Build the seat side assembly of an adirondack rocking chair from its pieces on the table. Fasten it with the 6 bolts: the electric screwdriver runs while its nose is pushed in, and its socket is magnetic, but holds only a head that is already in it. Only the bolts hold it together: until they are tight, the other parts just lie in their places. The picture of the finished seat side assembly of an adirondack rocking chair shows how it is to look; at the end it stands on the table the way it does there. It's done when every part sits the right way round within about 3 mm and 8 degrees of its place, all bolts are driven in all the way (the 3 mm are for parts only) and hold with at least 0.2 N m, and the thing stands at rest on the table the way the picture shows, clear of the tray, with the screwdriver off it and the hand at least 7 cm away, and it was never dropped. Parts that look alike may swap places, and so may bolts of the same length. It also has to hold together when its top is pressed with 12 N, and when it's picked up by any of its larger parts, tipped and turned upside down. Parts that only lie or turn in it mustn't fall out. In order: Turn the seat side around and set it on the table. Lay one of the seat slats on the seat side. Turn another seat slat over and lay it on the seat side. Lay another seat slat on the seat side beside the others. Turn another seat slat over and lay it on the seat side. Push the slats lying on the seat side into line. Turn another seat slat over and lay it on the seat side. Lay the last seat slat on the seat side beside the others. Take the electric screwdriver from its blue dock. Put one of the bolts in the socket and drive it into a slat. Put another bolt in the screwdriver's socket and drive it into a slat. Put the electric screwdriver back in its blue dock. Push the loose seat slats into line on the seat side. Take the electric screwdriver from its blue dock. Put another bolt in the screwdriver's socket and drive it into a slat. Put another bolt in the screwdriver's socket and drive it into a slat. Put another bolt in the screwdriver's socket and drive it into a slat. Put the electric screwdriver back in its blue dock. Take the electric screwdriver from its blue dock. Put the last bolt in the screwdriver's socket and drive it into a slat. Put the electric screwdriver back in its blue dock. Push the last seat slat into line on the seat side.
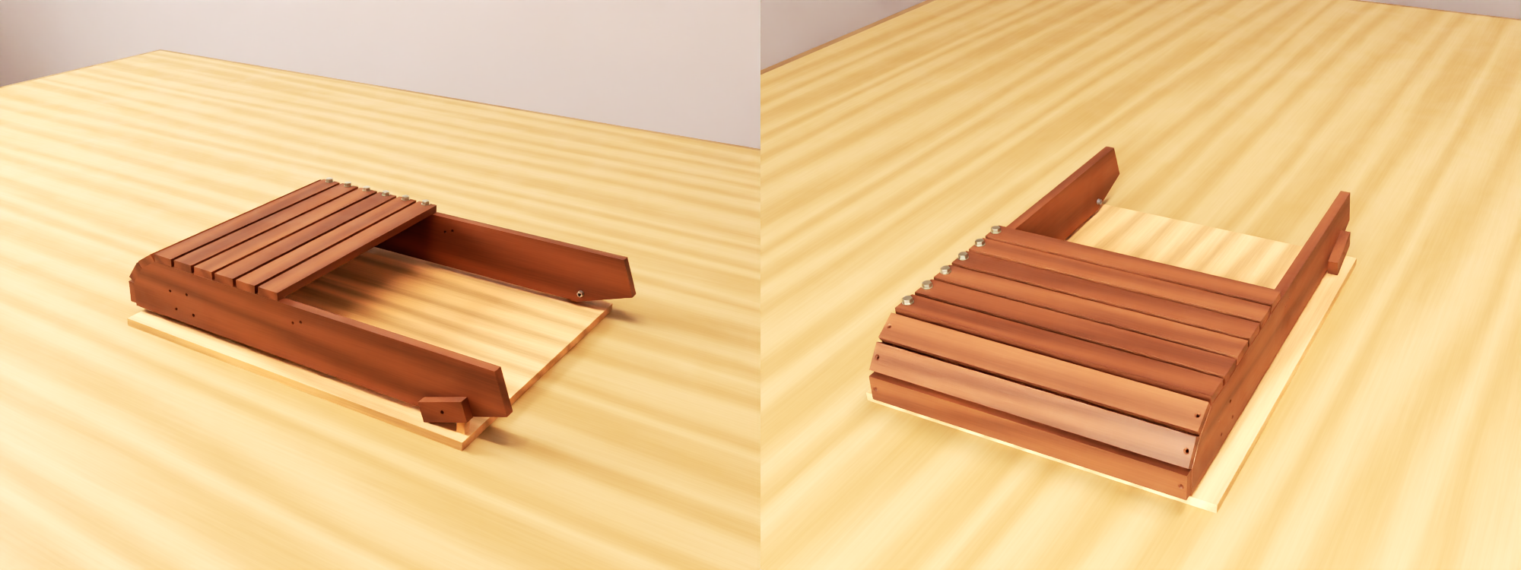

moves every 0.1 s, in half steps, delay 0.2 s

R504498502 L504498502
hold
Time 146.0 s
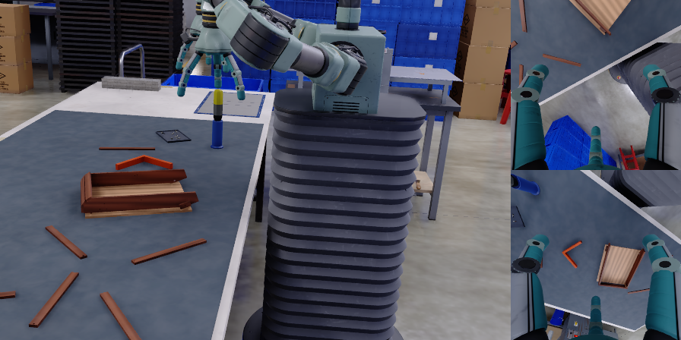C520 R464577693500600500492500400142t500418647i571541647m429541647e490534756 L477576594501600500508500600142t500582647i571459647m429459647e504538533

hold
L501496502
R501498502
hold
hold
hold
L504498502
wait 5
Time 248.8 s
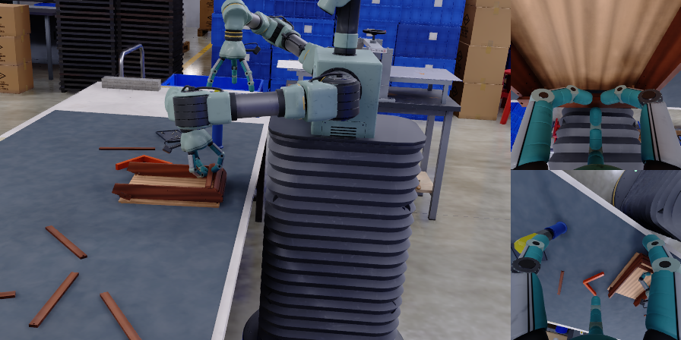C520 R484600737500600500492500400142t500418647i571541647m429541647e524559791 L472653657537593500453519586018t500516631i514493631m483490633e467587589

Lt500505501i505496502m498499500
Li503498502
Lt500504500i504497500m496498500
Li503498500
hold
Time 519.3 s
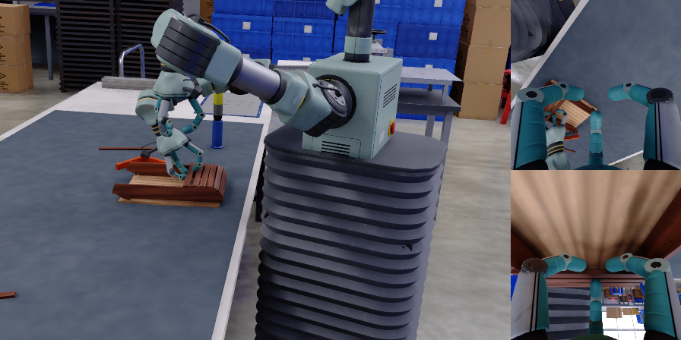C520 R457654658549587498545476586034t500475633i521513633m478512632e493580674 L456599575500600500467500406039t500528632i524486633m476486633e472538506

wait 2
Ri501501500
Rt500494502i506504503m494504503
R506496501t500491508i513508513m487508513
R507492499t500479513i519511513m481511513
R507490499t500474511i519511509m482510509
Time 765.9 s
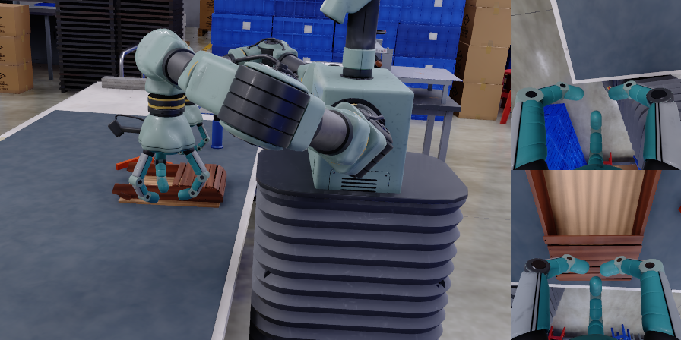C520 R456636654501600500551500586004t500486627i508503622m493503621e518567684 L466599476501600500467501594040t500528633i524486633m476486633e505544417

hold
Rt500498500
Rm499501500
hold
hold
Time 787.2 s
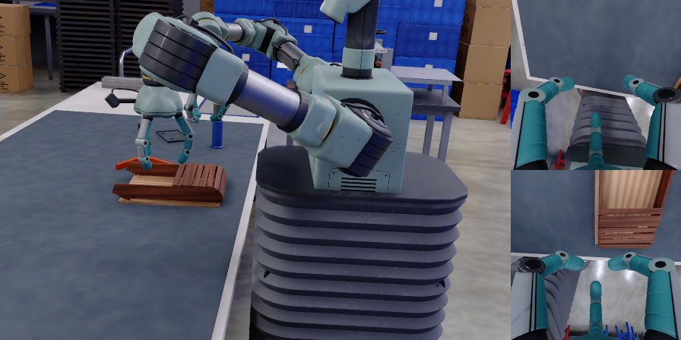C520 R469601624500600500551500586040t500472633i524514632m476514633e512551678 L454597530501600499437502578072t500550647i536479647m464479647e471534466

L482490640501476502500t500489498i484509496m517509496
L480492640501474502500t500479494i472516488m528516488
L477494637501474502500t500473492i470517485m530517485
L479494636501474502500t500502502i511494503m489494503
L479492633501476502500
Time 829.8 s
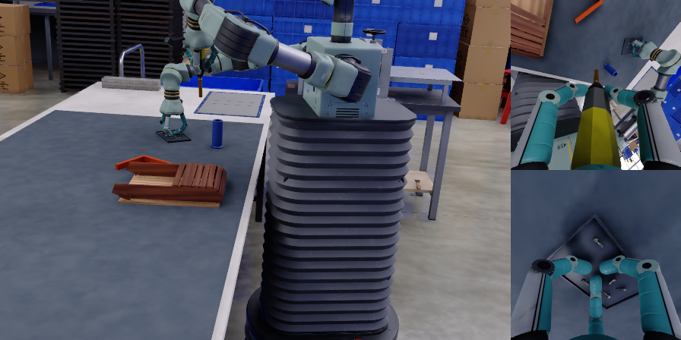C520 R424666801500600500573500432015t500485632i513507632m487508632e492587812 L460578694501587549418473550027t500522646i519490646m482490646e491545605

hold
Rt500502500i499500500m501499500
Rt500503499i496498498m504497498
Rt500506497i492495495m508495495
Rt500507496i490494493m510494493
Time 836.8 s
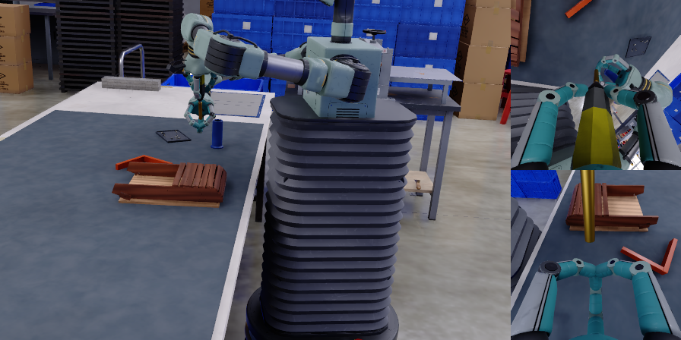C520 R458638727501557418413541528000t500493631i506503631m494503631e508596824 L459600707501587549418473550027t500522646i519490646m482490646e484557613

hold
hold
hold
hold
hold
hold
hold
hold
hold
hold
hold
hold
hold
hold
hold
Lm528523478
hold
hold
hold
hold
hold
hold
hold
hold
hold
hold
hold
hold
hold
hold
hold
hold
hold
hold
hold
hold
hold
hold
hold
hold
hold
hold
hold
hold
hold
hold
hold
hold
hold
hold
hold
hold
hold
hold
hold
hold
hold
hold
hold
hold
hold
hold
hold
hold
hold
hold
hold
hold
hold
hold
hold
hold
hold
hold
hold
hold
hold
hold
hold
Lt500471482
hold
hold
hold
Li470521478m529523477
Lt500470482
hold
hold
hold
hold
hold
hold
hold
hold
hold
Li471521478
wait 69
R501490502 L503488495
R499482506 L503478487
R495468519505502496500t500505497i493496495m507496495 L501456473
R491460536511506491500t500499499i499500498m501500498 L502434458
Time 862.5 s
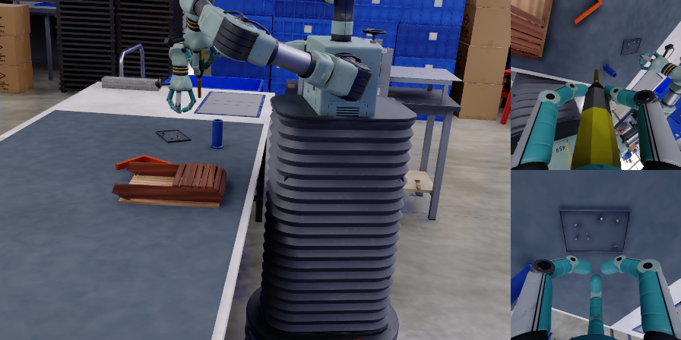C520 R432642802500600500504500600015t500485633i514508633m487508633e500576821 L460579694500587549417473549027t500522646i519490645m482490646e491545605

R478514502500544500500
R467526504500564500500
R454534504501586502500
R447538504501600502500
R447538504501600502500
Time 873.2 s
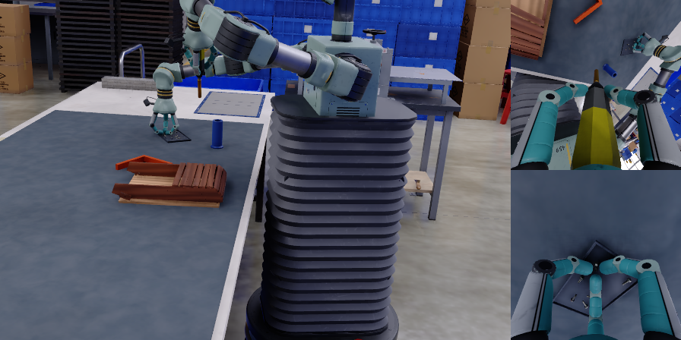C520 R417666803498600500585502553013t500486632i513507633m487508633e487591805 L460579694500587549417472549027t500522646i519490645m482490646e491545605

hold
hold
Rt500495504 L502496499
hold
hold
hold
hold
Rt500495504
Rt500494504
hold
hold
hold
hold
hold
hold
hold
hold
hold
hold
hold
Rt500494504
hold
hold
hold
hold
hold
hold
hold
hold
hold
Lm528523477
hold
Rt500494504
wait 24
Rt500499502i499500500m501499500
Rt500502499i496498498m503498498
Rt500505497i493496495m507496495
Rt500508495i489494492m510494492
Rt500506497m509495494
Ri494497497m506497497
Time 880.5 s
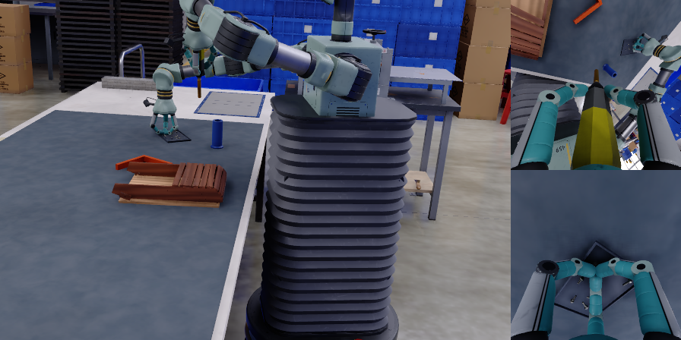C520 R417666803499600500584501554001t500491630i507504630m493504630e487591805 L460579694500587549417472549027t500522646i519490645m482490646e491545605

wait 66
Li470521478
hold
hold
hold
hold
hold
R504496499
R504492499 Lm528522478
R504478499
R504462499t500501500
R508442488497492500500 Lt501471482
R514430473492482499500i497499499
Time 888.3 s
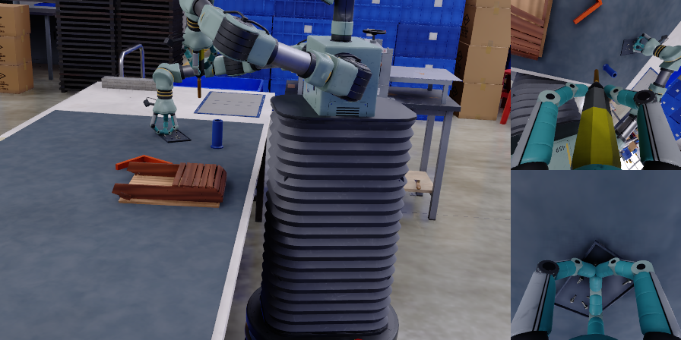C520 R417665804499600500584501554001t500491630i507504631m493504630e487590805 L459579694500587549417473549027t500522646i519490646m481490646e491545605

R523428453483464501500
R534434434477448503500
R549448414468432508500m503498499 Lt501470482i470522478m529522477
R563460397463420512500t500502500
R571466388458412518500
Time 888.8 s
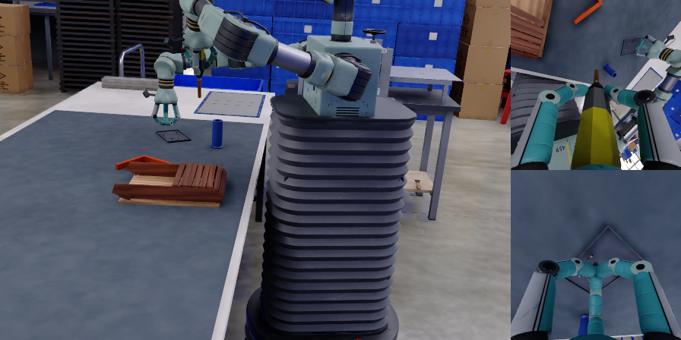C520 R420653796499600491573506569000t500491631i506504631m493504631e491584812 L460579694500587549417472549027t500522645i519490646m481490646e491545605

R572470382456408522500
R571472381456410528500t500502499i497498498 L503500500
R571474378455412534500m503498498 L503504503t501471482m528522478
R570474379455414539500 L502516509t501471482
R568474381454416545500 L503524516t501471482i471521478
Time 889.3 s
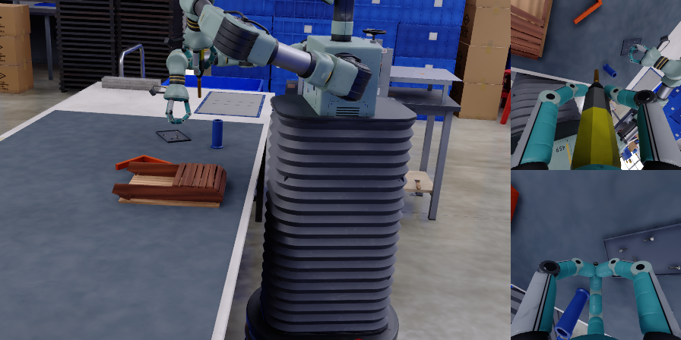C520 R433647774500593464520535591000t500492631i507504631m493504631e500586820 L460579695500587549417472549027t500522646i519490646m482490646e491546605

R564474382455418549500 L503536523
R563476377454422555500 L503544526
R564476379455426559500 L504548527i470521478
R565476380455432562500 L506548526m529522477
R561476391459440561500 L507548528
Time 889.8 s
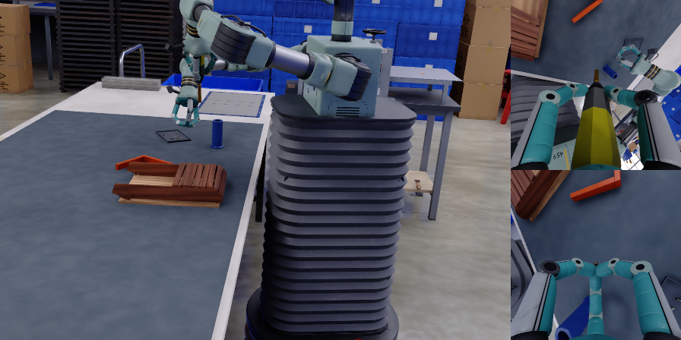C520 R446642750500578438457556571000t500492631i507504631m493504631e506593823 L459586699500587549417473549027t500522645i519490646m481490646e488550608

R555480406463448556500 L505548529
R542484428472462545500 L504548527
R531488446478474533500 L500542526
R516492466488484520500 L502534519
R511496481493492511500 L502520512
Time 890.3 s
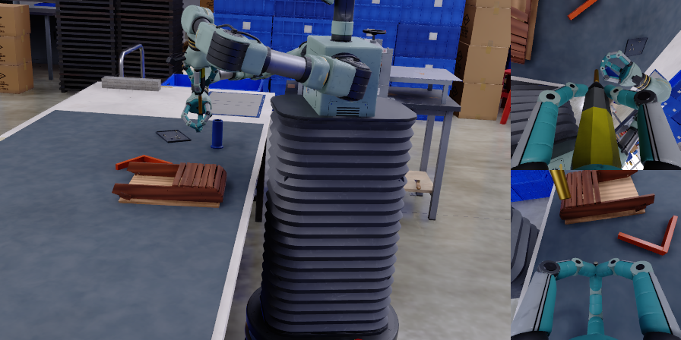C520 R456639731501561420417545533000t500492631i507504631m493504631e509599824 L460596704500587549417473549027t500522645i519490646m481490646e485555611

L504510505
hold
hold
hold
hold
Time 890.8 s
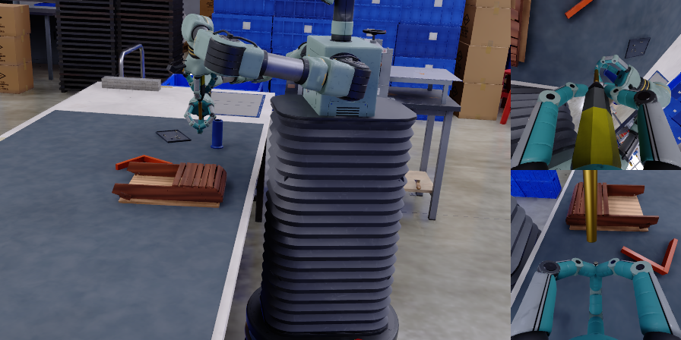C520 R458638727501557418413540527000t500492631i507504631m493504631e509601823 L460601707500587549417473549027t500522645i519490646m481490646e484557613

hold
R502496499
hold
hold
hold
hold
hold
hold
hold
hold
hold
hold
hold
hold
hold
hold
Li470522477
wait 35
Lt501471482
Lt501471482
hold
hold
hold
hold
hold
hold
hold
hold
hold
hold
hold
hold
hold
L502498499500498497500
L501504504501488494500
L499514511500478487500
L495522517501468482500
L494528518499466480500
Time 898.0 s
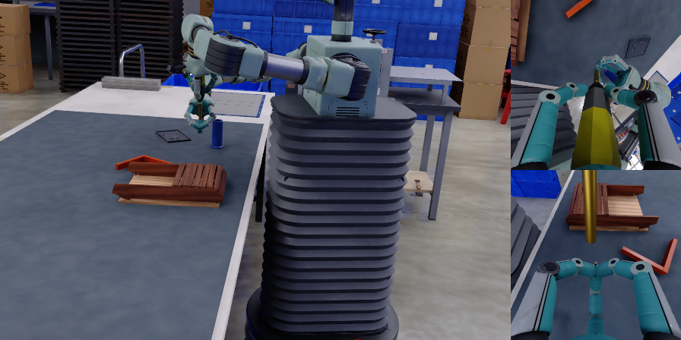C520 R458638727501557418413541527000t500492631i507504631m493504631e509601823 L459601707500587549416474547027t500522645i519490646m482490646e484558613

L496524514500474484500
L498516507501484492500
L501508504
L501502502501504504500
L503502500500528516500
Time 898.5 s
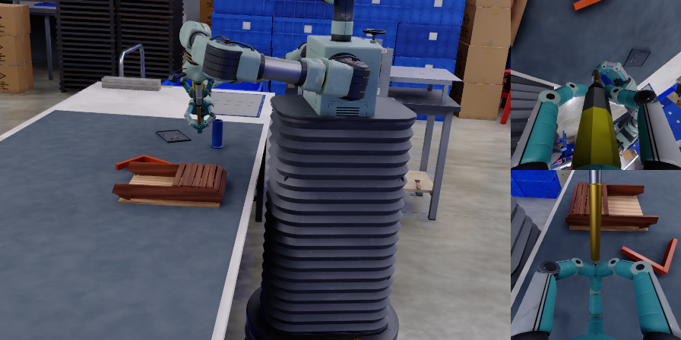C520 R458638728501557418413541527000t500492631i507504631m493504631e509601823 L458606710501587549406483531027t500522645i519490646m482490646e483562616

R503496500 L502500499500552531500
L503500497498572542500
L503498497499582550500
L505498496499586550500
R503496497 L503498497499588550500t501471483
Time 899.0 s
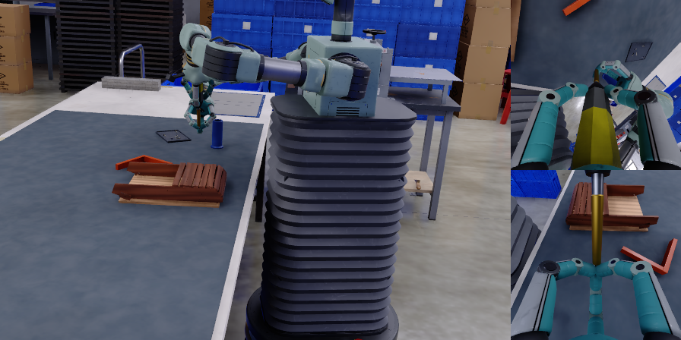C520 R458638728501557418413541527000t500492631i507504631m493504631e509601823 L458607711500587549421470554027t500522645i519490646m482490646e483561616

L503496497498588551500t501471483
L503498497499584550500
L504500499500572544500
L503504500500554531500
L503506503500526516500
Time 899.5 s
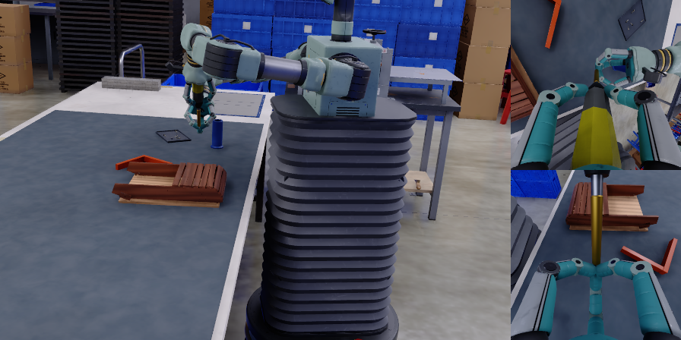C520 R458638728501557418413541527000t500492631i507504632m493504631e509601823 L458608711499587549477453585027t500522645i519490646m481490646e483560616

Rt500503498i496497497m504498497 L501510504498502501500
Rm505497497 L502512506499486493500
Rt500504497i495496496m506496496 L503512507500480490500
Rm507496495 L503512507500482490500
Rt500505497i494495495m508495495 L505510506501484492500m529522477
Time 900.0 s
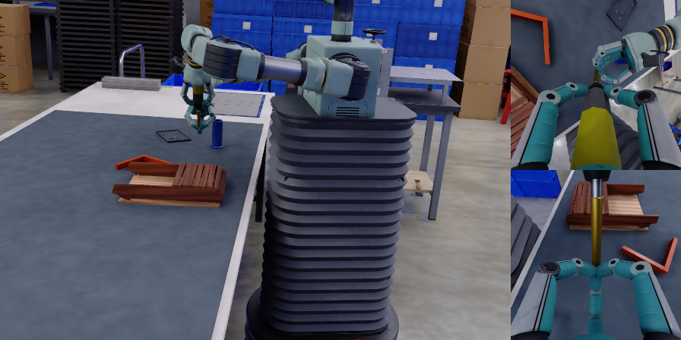C520 R458638728501557418413541528000t500492632i506504632m492505632e509601823 L458609711499587549492451587027t500522645i519490646m481490646e482561617

Rt500505496
L504504502
R502492493i493494493m510495493 L503498497500494497500
Rt500505496m510494493 L503494495499492496500
Rt500506495i492494492m511494492 L502490493
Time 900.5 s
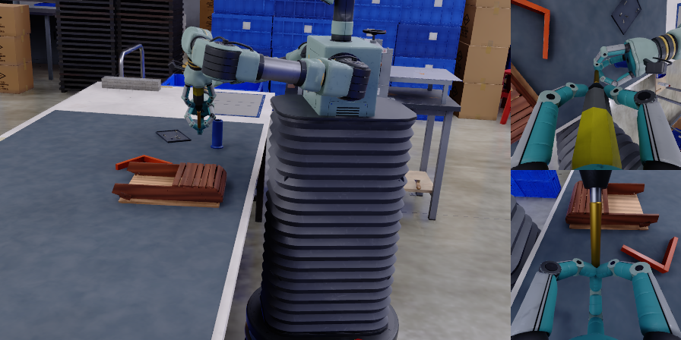C520 R458639728501557418413541528000t500493632i505505632m492504632e510601823 L458610712499587549483452586027t500522645i519490646m481490646e482562617

L501484492
Rm511494493 L501482492
L502480490
R503494497t500505496i493494493m509495494 L501478489
Rt500502498i496496496m505498497 L500474487
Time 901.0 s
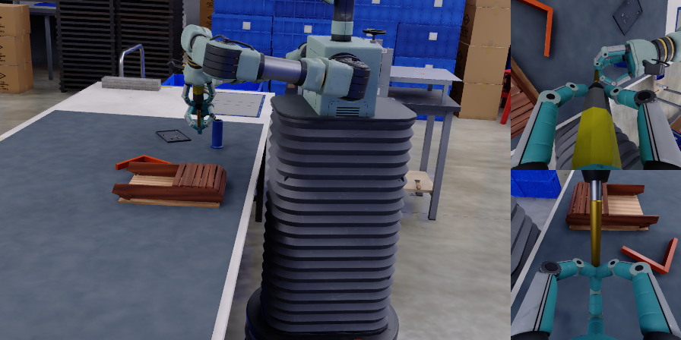C520 R458638727501557418413541527000t500493632i505505632m493504631e509601823 L458608711499588548480453586027t500522645i519490646m481490646e483560616

R503498500t500501499i498497498m503499498 L501472486
L501474486
Rt500503498i496497497m504498497 L504476486
Rt500504498m505498497 L504480489
Ri495497496m506497497 L503496497
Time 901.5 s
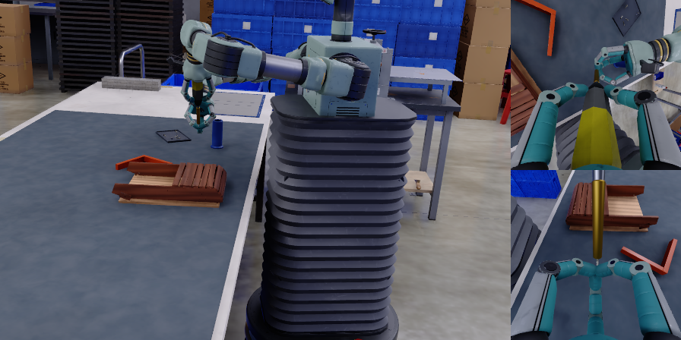C520 R458638728501557418413541527000t500492632i506504632m493503631e509601823 L458605709499588548480452586027t500522645i519490646m481490646e484558615

Rt500505497i494496495m507497496
Rt500505497i493495495m507497495 L503506503
Rt500506496i493495494m508496494
Ri492494493m509496494
Rt500507495i491494492m509495493
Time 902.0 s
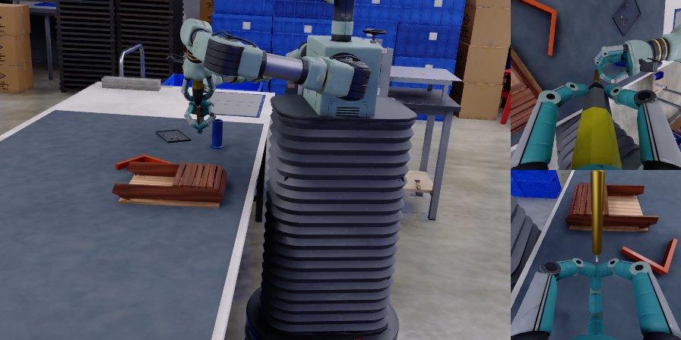C520 R458638728501557418413541527000t500492632i506504632m494503631e509601823 L458604709499588548480452586027t500522645i519490646m481490646e484558615

Rm510495493
Rt500507496
hold
Ri490495493
Li470523477
Rt500507495
Ri490494492
Rm511494492
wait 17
L502494496
L504490492
R503496495502502499500 L505484481499496498500
R507496484505504493500 L508482460495492497500
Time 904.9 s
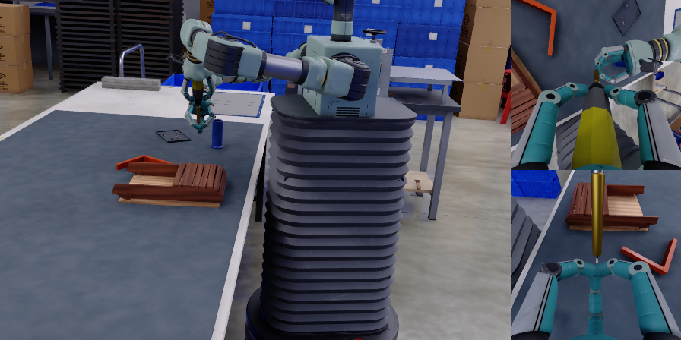C520 R458638728501557418413541527000t500494632i505503632m494503631e509601823 L458604709499588548480453586027t500522645i519490646m481490646e484558615

R512496467511510486500 L514480437489486493500
R519496444523520474500 L521484411483478488500
R524496419531530465500 L528488392480470485500
R530494401538540459500 L529492384477466485500m529521477
R534494390543546455500e400492408 L531494382477466485500
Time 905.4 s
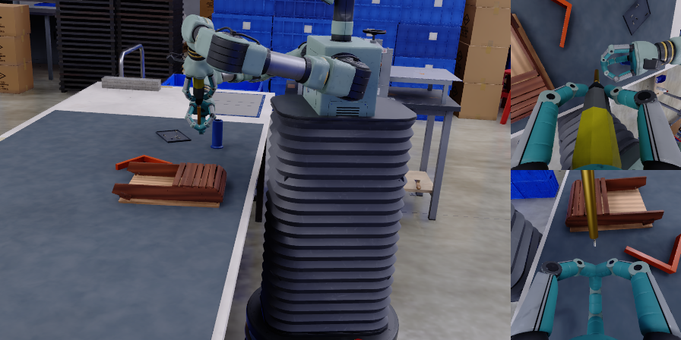C520 R460638721501564424421547539000t500494632i505503632m494503631e504599820 L460602697499591542468460586027t500522645i519490646m481490646e488554607

R535490379548556454500 L533494378475464485500
R537490367550564454500 L535494374475462485500
R540490359553572457500 L535492366473458486500
R542490355554576462500 L536492360471458487500
R545492355555578466500 L539492358471456490500
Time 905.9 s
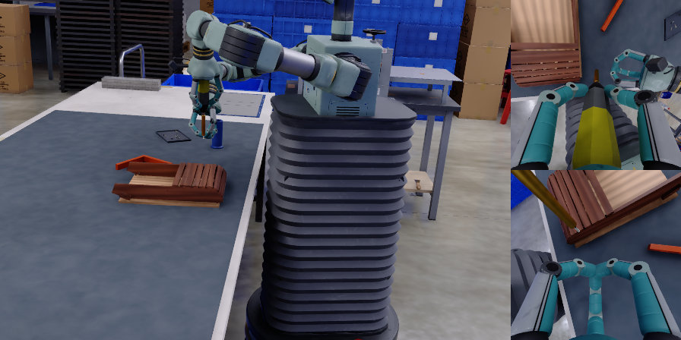C520 R466638698501585447457548577000t500494632i505503632m494503631e482596796 L466602672500596526444478580027t500522645i519490646m481490646e497548593

R543494357554578472500 L540494359471456490500
R541504369549574478500 L537500365471458493500
R535518387543564486500 L533506373472460494500
R527534419532550492500 L527518391476464496500
R520544448522534495500 L525532413480470498500
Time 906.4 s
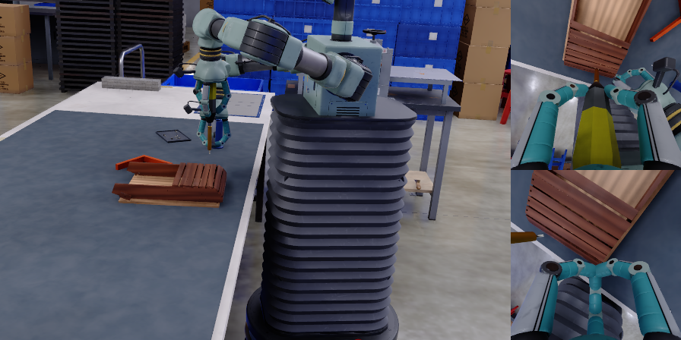C520 R474639671500598480510520597000t500494632i505503632m494503631e468588753 L473602644501600508422496562027t500522645i519490646m481490646e510544580

R511546473512520498500 L519546441486480499500
R506540488 L515554465489488499500
R502526496 L510550484
L508540494
R501504502 L506524501
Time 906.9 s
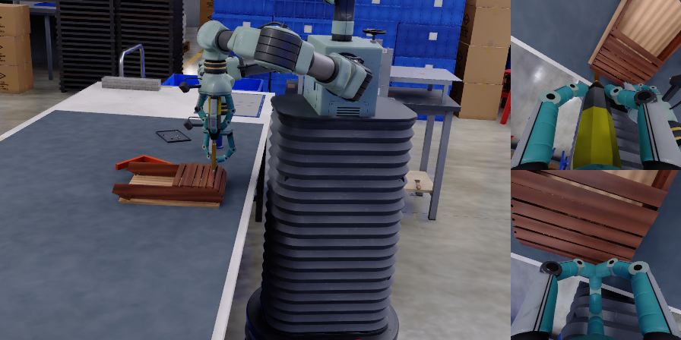C520 R476647664500599490526510596000t500494632i505503632m494503631e469591740 L477611631502600499414502550027t500522645i519490646m481490646e515547574

hold
hold
hold
L503496503
hold
hold
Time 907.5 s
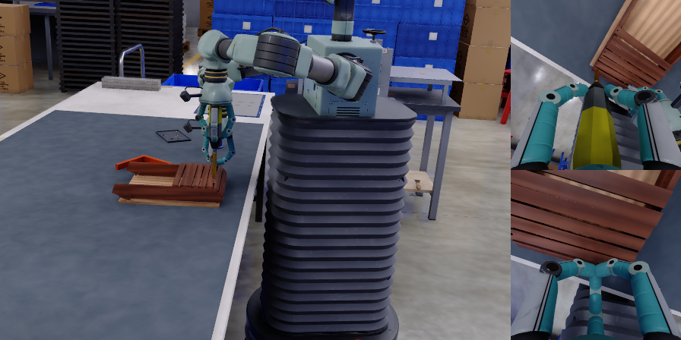C520 R476648664500599490526510596000t500494632i505503632m494503631e469591740 L477615631502600498414503550027t500522645i519490646m481490646e515549574

hold
hold
Li470523476
hold
hold
hold
hold
hold
hold
hold
hold
hold
hold
hold
hold
hold
hold
hold
hold
hold
hold
hold
hold
hold
hold
hold
hold
hold
hold
hold
hold
hold
hold
hold
hold
hold
hold
hold
hold
hold
hold
hold
hold
hold
hold
Li470522476
Lm530521477
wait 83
Lt500471484
hold
hold
Lm529522477
hold
hold
Lt500472484m529521478
hold
Li470522477
hold
hold
hold
hold
hold
hold
hold
hold
hold
hold
hold
hold
hold
hold
hold
hold
hold
hold
hold
hold
hold
hold
hold
hold
hold
hold
hold
hold
hold
hold
hold
hold
hold
hold
hold
hold
hold
hold
hold
hold
hold
hold
hold
hold
hold
hold
hold
hold
hold
hold
hold
hold
hold
hold
hold
hold
hold
hold
hold
hold
hold
hold
hold
hold
hold
hold
hold
hold
hold
hold
L500496500
L497498500
L494500499
L493502498
L493502498
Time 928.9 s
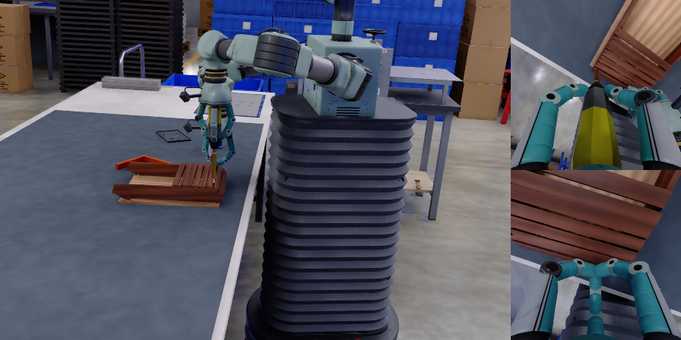C520 R476648664500599490526510596000t500494632i505503632m494503631e469591740 L477615630502600498414503550027t500522646i519490646m481490646e514550574

L492502496
L492502496
L493502498
hold
L498498501
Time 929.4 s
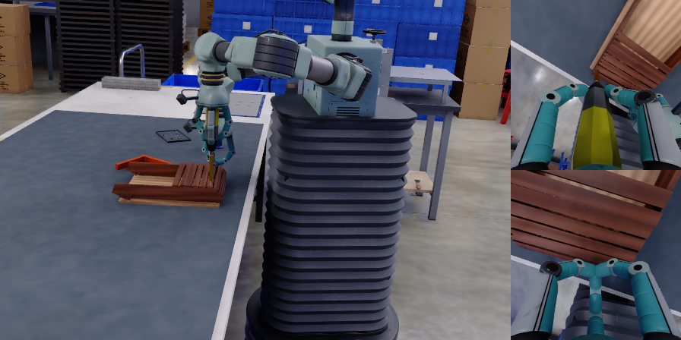C520 R476648664500599490526510596000t500494632i505503632m494503631e469591740 L475617629502600498414503550027t500522646i519490646m481490646e514550574

L500498503
hold
L503498503
L503498503
hold
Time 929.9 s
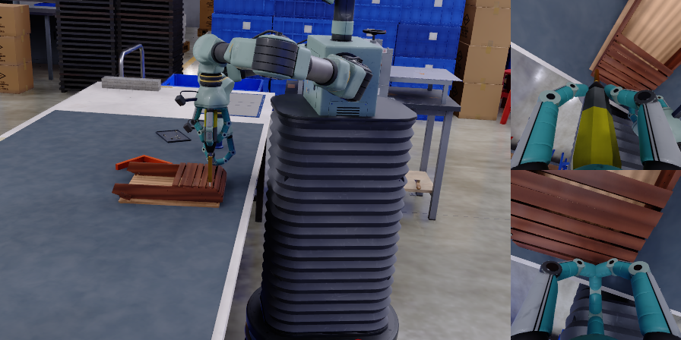C520 R476648664500599490526510596000t500494632i505503632m494503631e469591740 L474618629502600498414503550027t500522646i519490646m481490646e514551574

L503498503
L503494503
hold
Li470522476
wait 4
L504496502
hold
hold
L501496502
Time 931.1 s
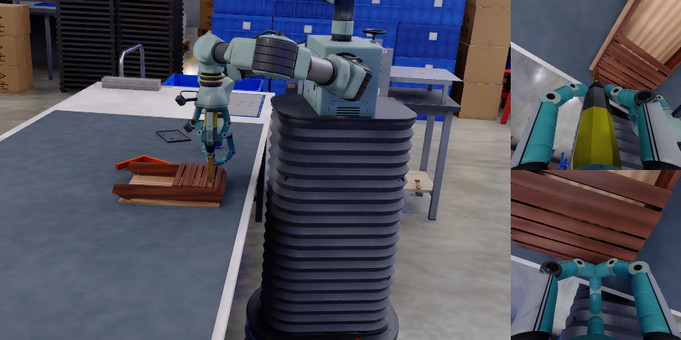C520 R476648664500599490526510596000t500494632i505503632m494503631e469591740 L475618629502600498414503550027t500522646i519490646m481490646e514551574

hold
hold
hold
hold
hold
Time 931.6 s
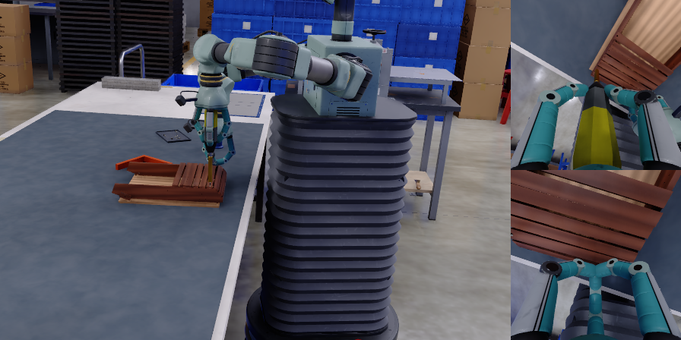C520 R476648664500599490526510596000t500494632i505503632m494503631e469591740 L474618629502600498414503550027t500522646i519490646m481490646e514551574

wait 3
L501494502
L501490502
L503486503
L503482503
L504482505
L504484505
